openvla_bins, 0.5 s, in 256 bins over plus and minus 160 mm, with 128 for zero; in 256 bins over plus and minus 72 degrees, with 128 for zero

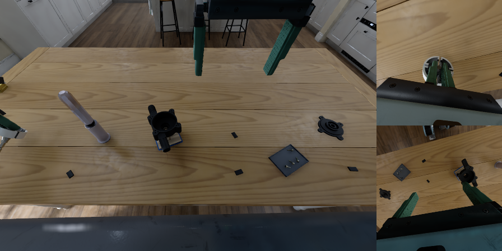R 78 -99 238, 0 58 81, -100 1 -1, 110. L -615 2 497, 0 59 81, 88 38 -28, 11. Base. Head -1 54. Camera 1243, 0 -59 -81

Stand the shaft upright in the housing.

128 128 128 128 128 128 255 128 128 128 128 128 128 0 59 73 138 128 128
